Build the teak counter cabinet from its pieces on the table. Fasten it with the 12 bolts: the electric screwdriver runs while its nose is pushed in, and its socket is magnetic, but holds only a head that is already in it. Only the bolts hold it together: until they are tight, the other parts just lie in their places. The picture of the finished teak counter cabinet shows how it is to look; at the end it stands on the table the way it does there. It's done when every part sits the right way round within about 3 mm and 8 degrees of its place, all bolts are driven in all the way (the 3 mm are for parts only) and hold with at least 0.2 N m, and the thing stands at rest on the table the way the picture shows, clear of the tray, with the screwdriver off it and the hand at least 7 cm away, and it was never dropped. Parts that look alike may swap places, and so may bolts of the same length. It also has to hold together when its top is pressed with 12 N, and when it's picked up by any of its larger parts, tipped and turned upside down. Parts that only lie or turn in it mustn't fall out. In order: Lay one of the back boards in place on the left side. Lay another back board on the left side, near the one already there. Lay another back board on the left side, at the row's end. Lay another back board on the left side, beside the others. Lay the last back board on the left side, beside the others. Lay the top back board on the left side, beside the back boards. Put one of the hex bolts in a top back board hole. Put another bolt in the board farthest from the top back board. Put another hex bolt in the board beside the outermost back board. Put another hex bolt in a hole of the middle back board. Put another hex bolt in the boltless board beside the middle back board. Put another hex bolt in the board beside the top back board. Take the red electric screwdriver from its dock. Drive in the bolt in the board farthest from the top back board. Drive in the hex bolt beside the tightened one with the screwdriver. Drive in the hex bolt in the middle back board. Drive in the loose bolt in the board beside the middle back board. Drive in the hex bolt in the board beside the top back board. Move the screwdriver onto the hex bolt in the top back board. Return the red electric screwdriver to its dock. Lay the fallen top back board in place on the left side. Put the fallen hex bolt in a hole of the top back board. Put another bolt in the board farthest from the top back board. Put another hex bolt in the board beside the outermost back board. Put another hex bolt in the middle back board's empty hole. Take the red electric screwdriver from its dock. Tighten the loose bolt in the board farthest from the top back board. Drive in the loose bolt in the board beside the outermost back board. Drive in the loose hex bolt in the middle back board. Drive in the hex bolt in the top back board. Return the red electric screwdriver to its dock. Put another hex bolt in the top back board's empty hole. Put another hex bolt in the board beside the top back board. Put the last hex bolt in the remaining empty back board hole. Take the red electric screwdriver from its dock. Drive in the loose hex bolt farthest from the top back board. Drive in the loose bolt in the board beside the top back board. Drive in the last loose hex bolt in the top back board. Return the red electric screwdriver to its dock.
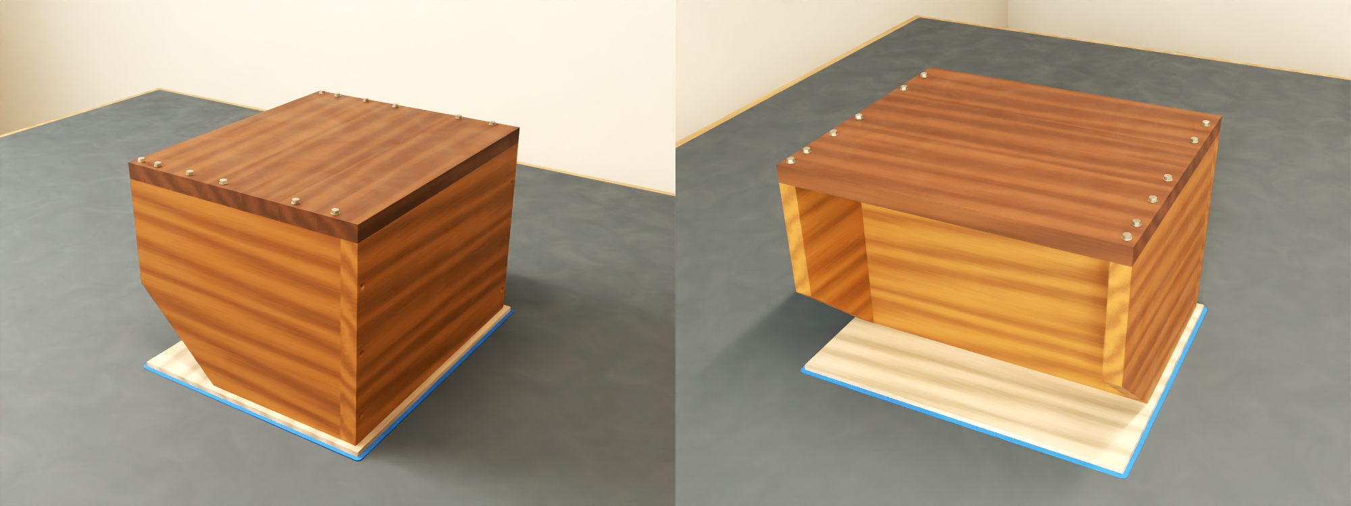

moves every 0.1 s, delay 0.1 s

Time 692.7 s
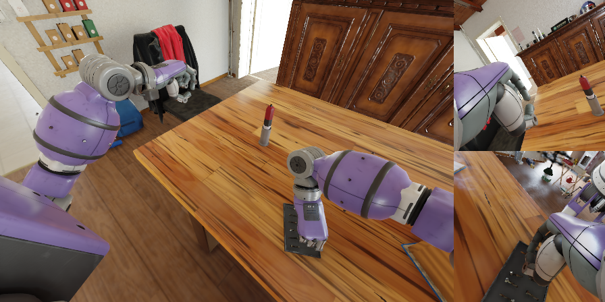C546 R559631294518598502491504401000t518539606i520553607m507544570r490541562e584559261 L475565370535585540461552424002t518466606i518441608m506457574r490460566e410582286 E528546

R497499508502504507500 L502501500502501501500
R496497511503504508500 L505502500504501502500
R495496513504505510500 L507502499505502502500
R495495514505506512500 L510503499507503503500
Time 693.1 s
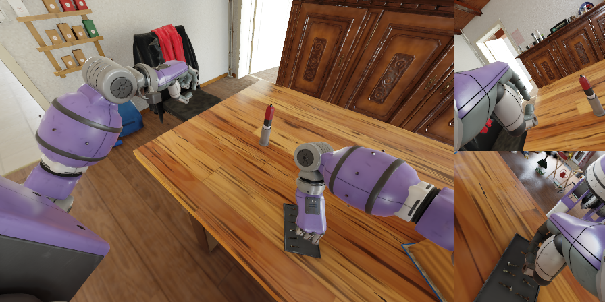C546 R556630298507600505484506401000t518539606i520553607m507544570r490541562e585559261 L477565370534584543459554427002t518466606i518441608m506457574r490460566e410582286 E528546

R495496515505506512500 L513504500509503504500
R494495516505506512500 L516505500511504505500
R494493516505506513500 L518506499513505507500
R495492516506507513500 L521507498514506508500
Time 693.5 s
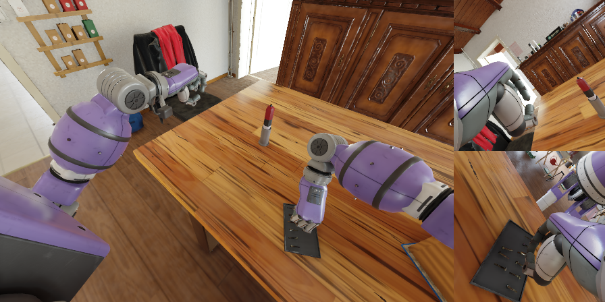C546 R553627306489599513473509404000t518539606i520553607m507544570r490541562e586559260 L482567370531579553451561438002t518466606i518441608m506457574r490460566e412584285 E528546

R495491516506507512500 L522506498514506508500
R495490516506507511500 L523506498514506509500
R494489516506507511500e504498498 L524506499513507510500
R495488516506506511500 L524506499512507511500
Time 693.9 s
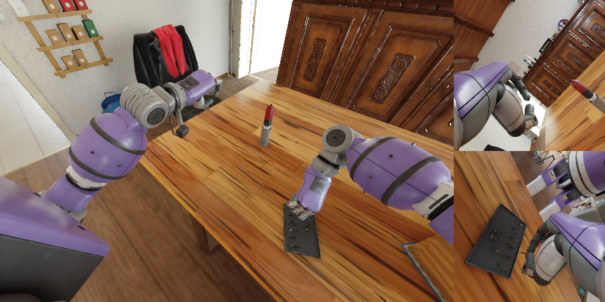C546 R550623313474594523461512408000t518539606i520553607m507544570r490541562e587560258 L492570370526570567437565456002t518466606i518441608m506457574r490460566e415587284 E528546

R496487516506506511500 L524506498511507512500
R496487515507507511500 L524505498511508512500
R497487515507507510500 L525504499510508512500
R497485515506507510500 L526504499509509513500
